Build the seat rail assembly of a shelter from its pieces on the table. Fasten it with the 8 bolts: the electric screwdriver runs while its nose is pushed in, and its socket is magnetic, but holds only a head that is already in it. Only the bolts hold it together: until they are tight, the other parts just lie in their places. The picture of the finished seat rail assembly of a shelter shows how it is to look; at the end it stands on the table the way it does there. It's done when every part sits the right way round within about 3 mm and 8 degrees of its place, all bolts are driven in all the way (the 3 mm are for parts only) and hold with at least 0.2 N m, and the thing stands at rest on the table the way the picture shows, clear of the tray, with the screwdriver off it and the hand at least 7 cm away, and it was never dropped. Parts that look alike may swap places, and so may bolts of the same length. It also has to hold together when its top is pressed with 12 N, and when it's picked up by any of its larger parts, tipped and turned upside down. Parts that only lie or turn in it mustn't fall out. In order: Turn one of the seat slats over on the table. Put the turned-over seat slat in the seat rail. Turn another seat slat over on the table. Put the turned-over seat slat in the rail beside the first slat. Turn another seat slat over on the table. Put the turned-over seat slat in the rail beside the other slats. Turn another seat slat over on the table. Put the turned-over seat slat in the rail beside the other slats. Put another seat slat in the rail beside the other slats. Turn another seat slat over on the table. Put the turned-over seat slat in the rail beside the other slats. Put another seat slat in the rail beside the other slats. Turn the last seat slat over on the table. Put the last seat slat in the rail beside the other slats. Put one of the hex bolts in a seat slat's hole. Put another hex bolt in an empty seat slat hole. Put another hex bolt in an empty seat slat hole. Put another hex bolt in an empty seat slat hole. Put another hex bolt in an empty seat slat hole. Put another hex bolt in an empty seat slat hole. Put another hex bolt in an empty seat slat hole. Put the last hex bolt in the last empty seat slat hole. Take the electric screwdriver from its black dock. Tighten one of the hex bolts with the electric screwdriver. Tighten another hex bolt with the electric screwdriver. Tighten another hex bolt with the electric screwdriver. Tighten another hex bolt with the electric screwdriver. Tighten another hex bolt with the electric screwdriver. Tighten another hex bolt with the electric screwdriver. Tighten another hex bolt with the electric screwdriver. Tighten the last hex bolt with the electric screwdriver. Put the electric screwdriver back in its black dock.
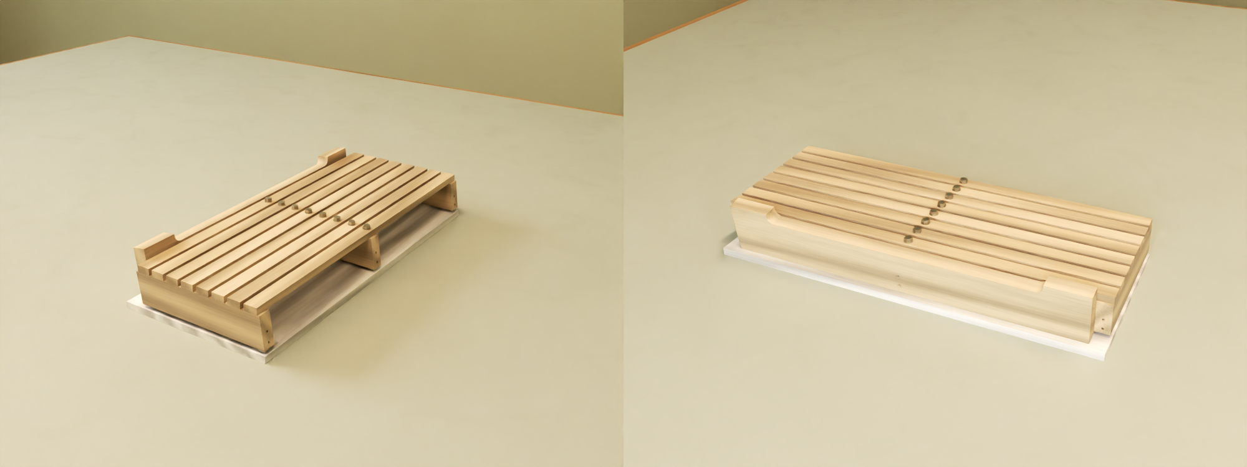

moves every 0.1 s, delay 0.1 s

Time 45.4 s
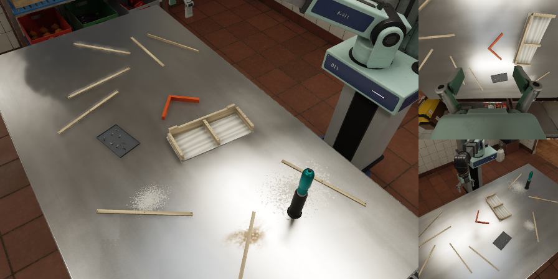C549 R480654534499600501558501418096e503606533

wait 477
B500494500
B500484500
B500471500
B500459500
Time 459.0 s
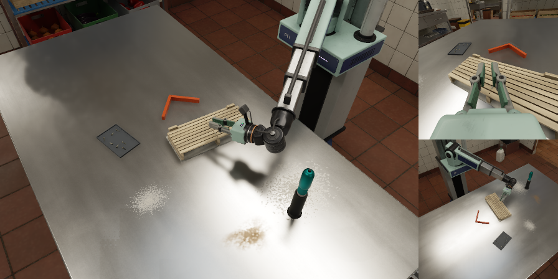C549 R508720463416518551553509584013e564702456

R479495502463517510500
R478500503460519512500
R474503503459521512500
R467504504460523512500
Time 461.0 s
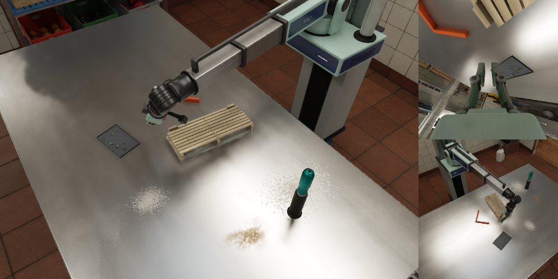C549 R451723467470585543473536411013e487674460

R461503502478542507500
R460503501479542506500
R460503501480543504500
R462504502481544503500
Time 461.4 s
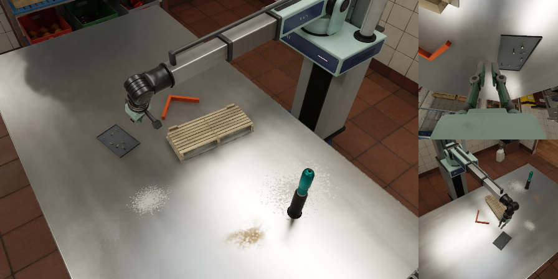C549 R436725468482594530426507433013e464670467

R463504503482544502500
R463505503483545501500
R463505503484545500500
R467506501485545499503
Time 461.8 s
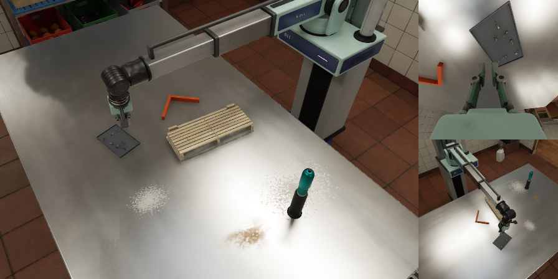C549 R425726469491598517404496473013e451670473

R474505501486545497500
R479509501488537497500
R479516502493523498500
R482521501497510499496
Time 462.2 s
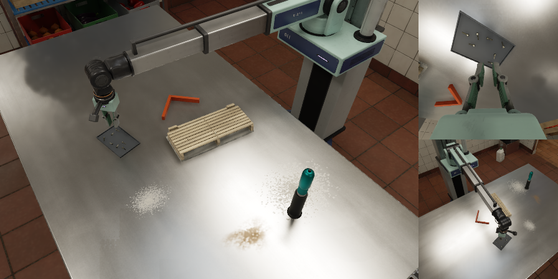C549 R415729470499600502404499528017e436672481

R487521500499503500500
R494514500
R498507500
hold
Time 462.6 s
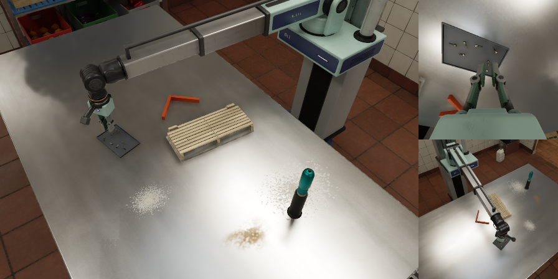C549 R411735470500600500406499533012e433676481

hold
hold
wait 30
R500503500
R501508499
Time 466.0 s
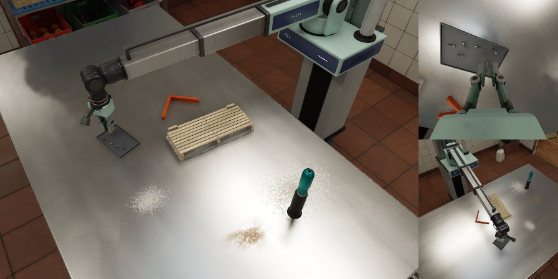C549 R410735470499600500405499533012e433677481

R501513499500499500500
R501515499
R501514500
R501513501
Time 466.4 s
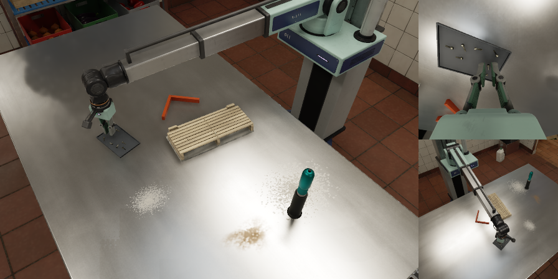C549 R411740470499600500405499532012e433681481

R501511501
R500509500
R499507500
R499505500
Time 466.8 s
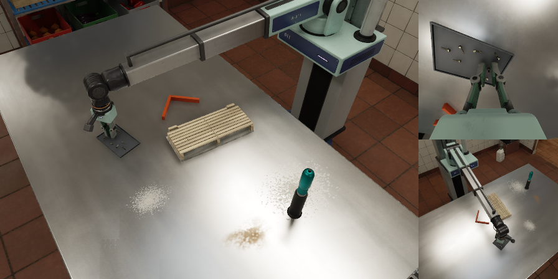C549 R411743470499600500405499532012e433684481

hold
R500502500500500500488
hold
hold
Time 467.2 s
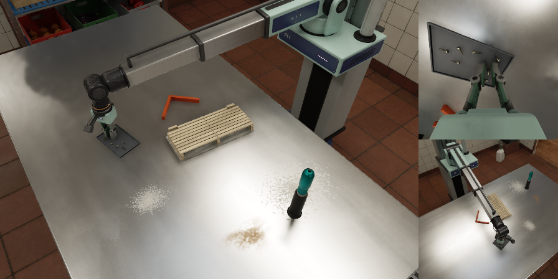C549 R411744470499600500405499532007e433685481

hold
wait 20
R500498501
R501490501
R505479501500499500500
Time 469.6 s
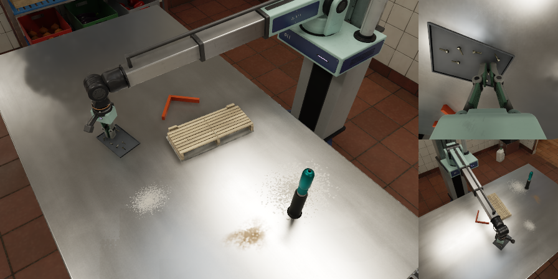C549 R411743470499600500405499532006e433684481

R516468500500497500500
R526465499502492500500
R527472499507479502500
R523484499511466503500
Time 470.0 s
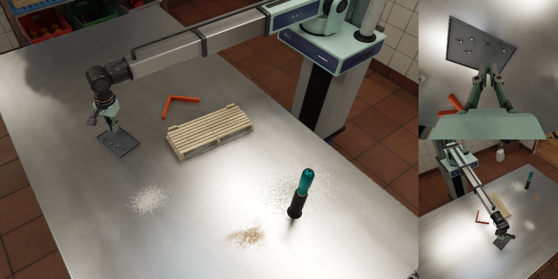C549 R416734470499600501403499526006e437677481

R522492498515457502500
R526496497516454501500
R532496496517454500500
R537497496518454499500
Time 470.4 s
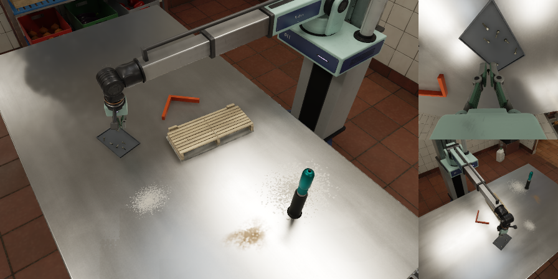C549 R426730469491598518404496471006e452674472

R540497496519454497500
R541497495520454495500
R541496495521455494500
R540496496521455493500
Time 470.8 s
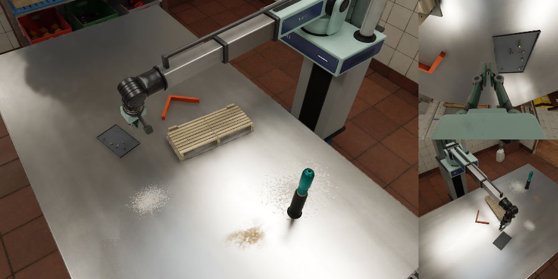C549 R438729467482593531429510431006e465675466

R540496496522456492500
R540496496524457491500
R540497496525458490500
R540498495526459489500
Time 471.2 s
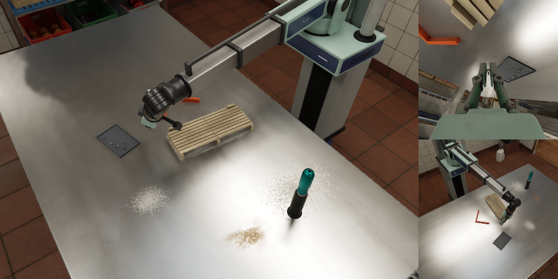C549 R453728465470584545479540411006e489678458

R540498495527460488500
R540497495528461488500
R539497496529462487500
R538497497531463486500
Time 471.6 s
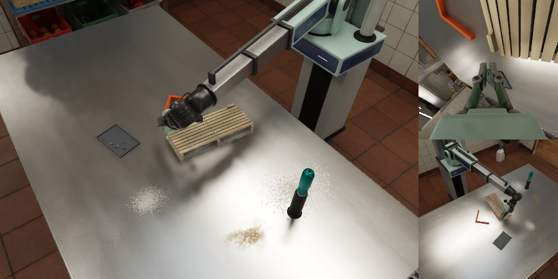C549 R467727464457573553525566430006e507683453

R538497497532464486500
R539496496533465486500
R540497496534466485500
R540498495535468485500
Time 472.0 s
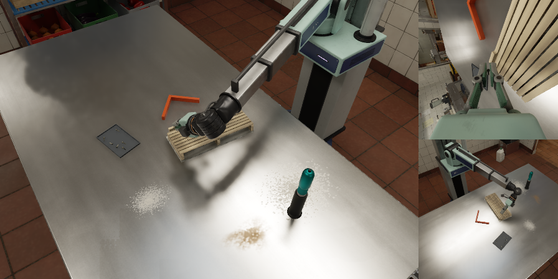C549 R480726462444559559558578476006e526689450

R540497495536469485500
R540497495538471486500
R540496495539472486500
R540496495540473486500
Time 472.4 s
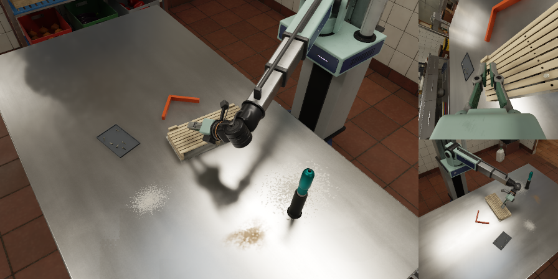C549 R494725461432543559569565532006e545695449

R541496496541475487500
R539496497542477487500
R532497497543479488500
R525499497541482489500
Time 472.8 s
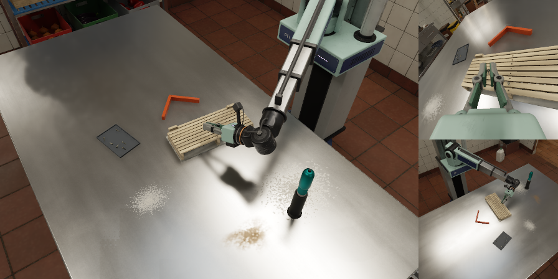C549 R507724459421525555561528575006e562703451

R522507498530487493500
R521514498517492496500
R516519498
R509518499
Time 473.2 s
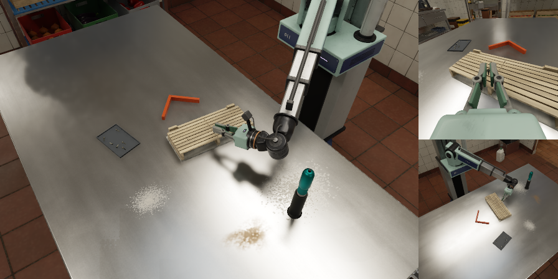C549 R515728459415516551552502586006e571710452

R503512500
R501506500
R501502500500500500500
hold
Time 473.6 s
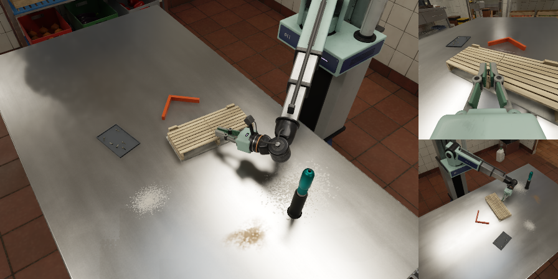C549 R516731459415516551552502586006e571713452

R500500500
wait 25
R500501500
R500503500
R500505500
